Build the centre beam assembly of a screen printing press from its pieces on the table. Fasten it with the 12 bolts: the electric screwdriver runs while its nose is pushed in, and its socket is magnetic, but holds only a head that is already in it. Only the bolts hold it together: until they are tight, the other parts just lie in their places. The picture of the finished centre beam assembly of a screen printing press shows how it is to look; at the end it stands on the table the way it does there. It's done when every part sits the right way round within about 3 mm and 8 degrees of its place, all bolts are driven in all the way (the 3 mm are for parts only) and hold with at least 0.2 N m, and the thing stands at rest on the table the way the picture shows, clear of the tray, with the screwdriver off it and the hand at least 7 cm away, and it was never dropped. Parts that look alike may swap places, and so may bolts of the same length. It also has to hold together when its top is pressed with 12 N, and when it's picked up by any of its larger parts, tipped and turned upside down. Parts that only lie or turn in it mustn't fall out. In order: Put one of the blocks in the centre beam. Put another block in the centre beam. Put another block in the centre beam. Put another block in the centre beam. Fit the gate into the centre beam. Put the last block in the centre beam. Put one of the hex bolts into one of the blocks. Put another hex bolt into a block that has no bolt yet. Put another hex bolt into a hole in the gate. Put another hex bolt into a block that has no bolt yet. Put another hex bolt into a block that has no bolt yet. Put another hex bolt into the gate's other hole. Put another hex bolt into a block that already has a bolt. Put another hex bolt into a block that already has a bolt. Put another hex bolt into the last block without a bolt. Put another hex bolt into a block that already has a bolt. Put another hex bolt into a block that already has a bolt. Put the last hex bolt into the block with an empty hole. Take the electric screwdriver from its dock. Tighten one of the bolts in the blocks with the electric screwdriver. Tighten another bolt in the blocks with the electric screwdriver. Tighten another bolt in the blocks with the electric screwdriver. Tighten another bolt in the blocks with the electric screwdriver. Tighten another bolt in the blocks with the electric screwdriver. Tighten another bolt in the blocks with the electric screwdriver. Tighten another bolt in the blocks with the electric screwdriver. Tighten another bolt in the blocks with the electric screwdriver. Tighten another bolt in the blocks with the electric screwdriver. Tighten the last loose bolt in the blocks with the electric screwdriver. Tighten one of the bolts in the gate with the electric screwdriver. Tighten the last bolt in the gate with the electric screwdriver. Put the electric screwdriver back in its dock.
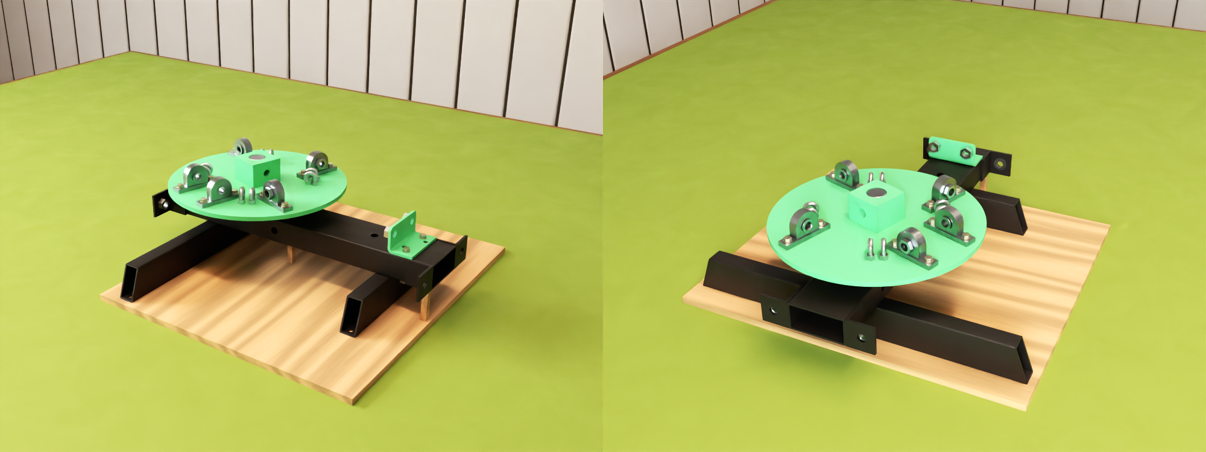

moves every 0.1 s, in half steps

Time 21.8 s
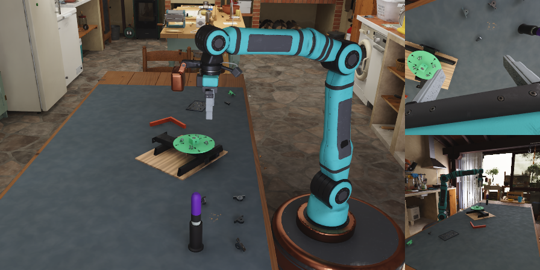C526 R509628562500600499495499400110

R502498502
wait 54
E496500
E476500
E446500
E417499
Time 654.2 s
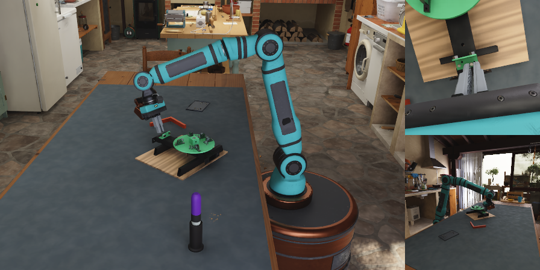C526 R456692657531592476439500421006

R500506497
R500504500
hold
R503502500
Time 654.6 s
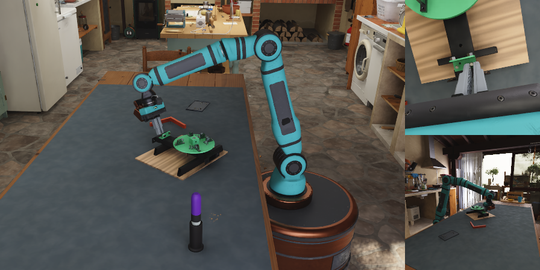C526 R455694657531592476439500421006

R503500500
hold
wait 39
R501500502501498502500
R500502500
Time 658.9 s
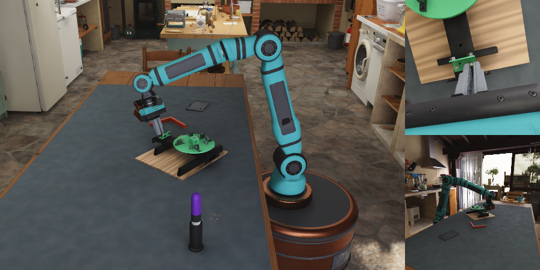C526 R455694657531592476439500421006

R502504499501498502500
R503506500
R503504500
R501504502
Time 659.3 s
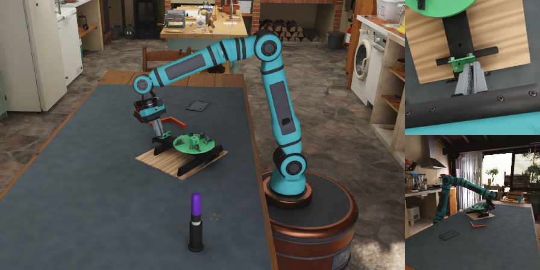C526 R456695657531592477439500420006

hold
hold
R501500502
R503500500
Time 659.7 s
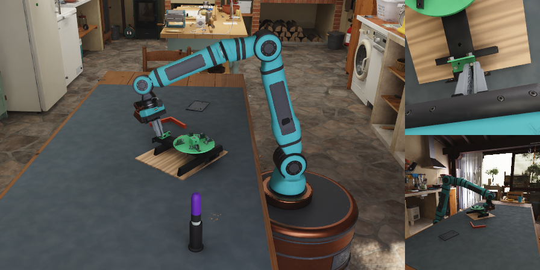C526 R455696657531592477439500420006

R503502500
hold
hold
hold
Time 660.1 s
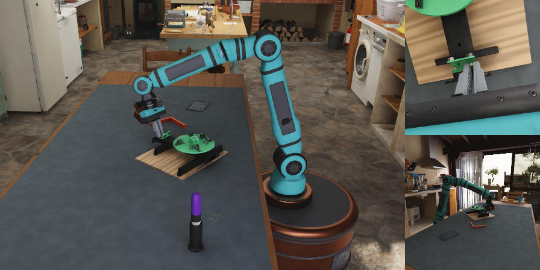C526 R456696657531592477439500420006

hold
hold
hold
hold
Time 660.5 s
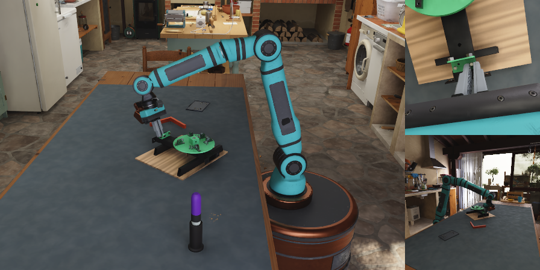C526 R456696657531592477439500420006

hold
hold
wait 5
R501498502500500500514
R501498502500500500504
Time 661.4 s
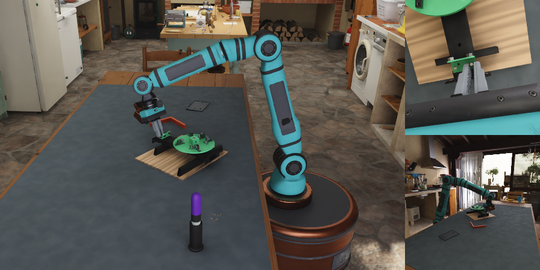C526 R456696657531592477439500420018

hold
hold
hold
hold
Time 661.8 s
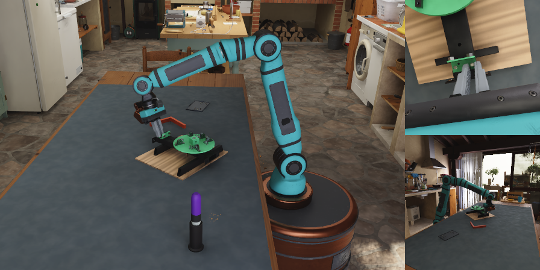C526 R455696657531592477439500420010

hold
hold
hold
hold
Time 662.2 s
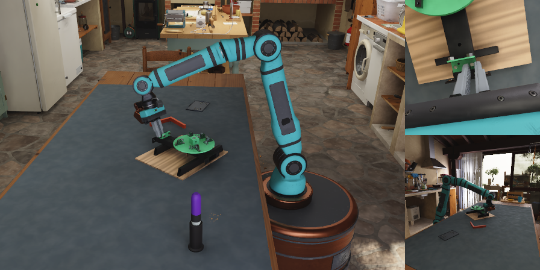C526 R455696657531592477439500420010

hold
hold
hold
hold
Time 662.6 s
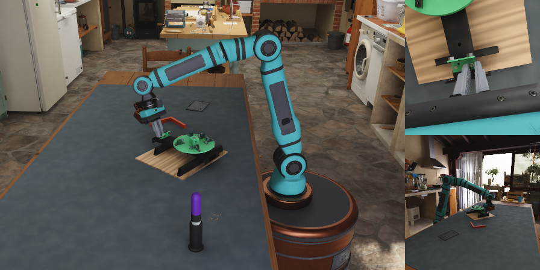C526 R455696657531592477439500420010

hold
hold
hold
hold
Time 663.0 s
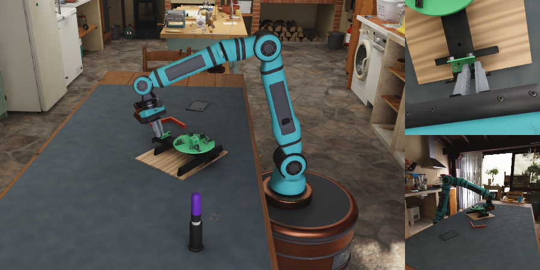C526 R455696657531592477439500420010

hold
hold
hold
hold
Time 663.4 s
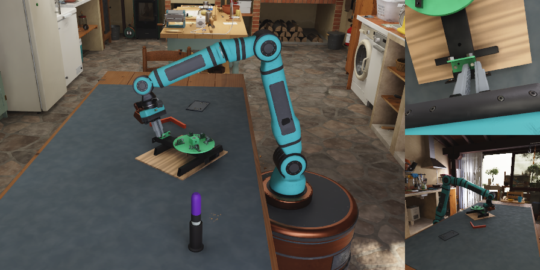C526 R455696657531592477439500420010

hold
hold
hold
hold
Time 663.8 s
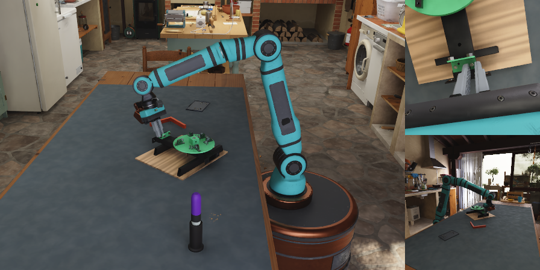C526 R455696657531592477439500420010

hold
hold
hold
hold
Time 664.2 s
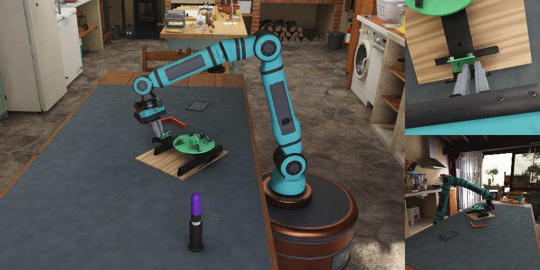C526 R455696657531592477439500420010

hold
hold
hold
hold
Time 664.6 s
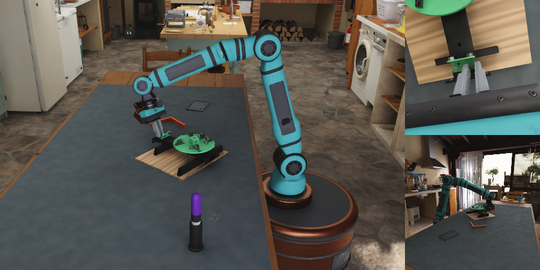C526 R455696657531592477439500420010

hold
hold
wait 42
R503496500
R505486506
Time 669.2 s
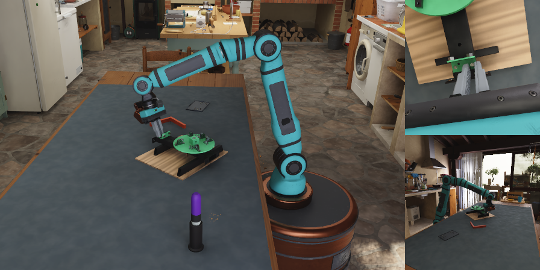C526 R456696657531592477439500420010

R509478518
R517478545497504500500
R525486572495508496504
R534494600494512495500
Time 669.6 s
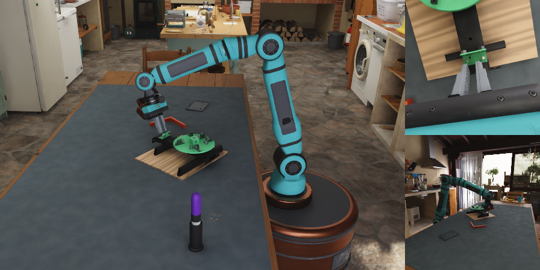C526 R458694664531591474437500422014

R539498617494514492506
R545500624494514492500
R546502624493514492504
R548502626493512493500
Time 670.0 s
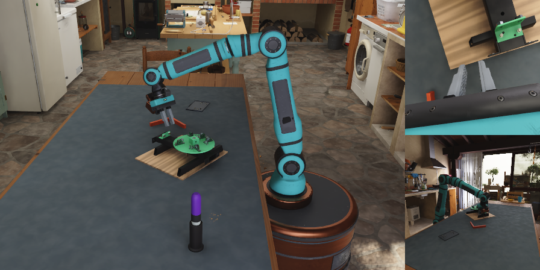C526 R464694682533589469432499427023

R547500626495512494503
R545502627496512493500
R544504626496512493500
R545506626496512493500
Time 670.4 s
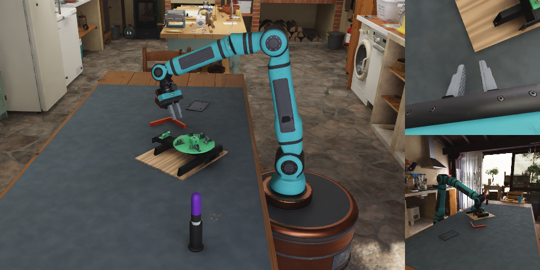C526 R471695702533587463427499432026

R545506626494512495500
R546506626494512495500
R545506626494512495500
R542508625494510495500
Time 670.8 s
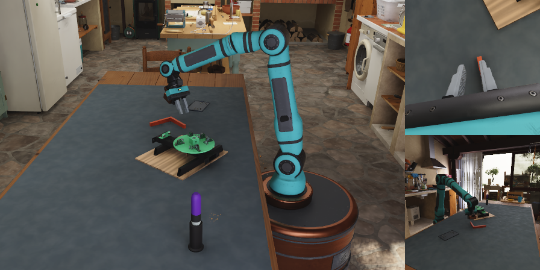C526 R479696725533584457421499438026

R541510625495510493500
R541510627495510494500
R540508630495512494500
R544506628494512495500
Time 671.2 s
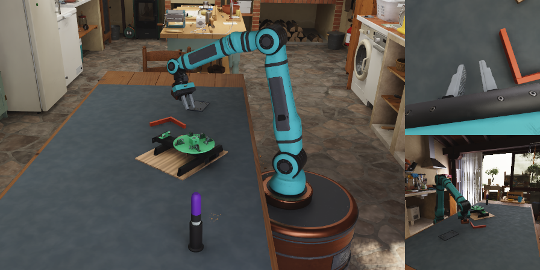C526 R485698746532581451417499444026

R545508624493512495500
R546510622493512496500
R546510622494512494500
R546512624494512494500
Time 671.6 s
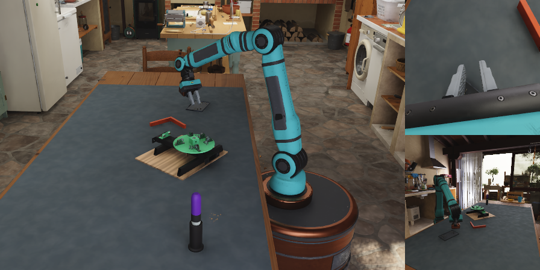C526 R493700766531578446413499450026

R547512625492512493500
R546512627493512496500
R542514625491512495500
R538516614493512496500
